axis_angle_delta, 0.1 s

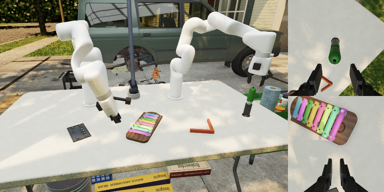R 517 -148 890, -19 33 -93, 97 -10 -23, 17. L 425 694 999, 0 0 -100, 87 50 0, 60. Camera 1308 -144 1360, -90 16 -41, 17 99 0

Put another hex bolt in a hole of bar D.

right position: -0.4 -3.9 0.1; rotation: 0.89 -0.05 0.44 9.0
left position: 0.0 0.0 0.0
